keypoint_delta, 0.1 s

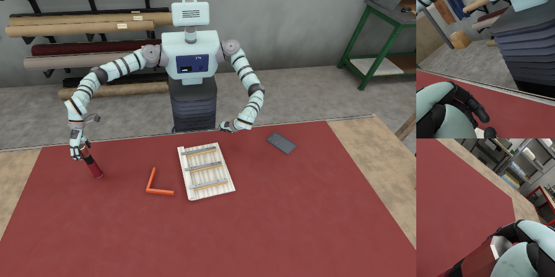R -540 797 619, 6 100 -2, -21 -1 -98, 58, tips 13 4 104, 18 74 106, 4 75 105. L 108 880 831, 10 96 25, 93 0 -37, 2, tips 14 -29 90, 15 -50 92, 6 -37 62. Base. Camera 981, 1 75 66, 100 -1 0

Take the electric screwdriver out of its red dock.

R500507500500500504498500495t500499500i500500500m500500500 L500500500504500499496500502t500500500i500500499m500500500 B500500500
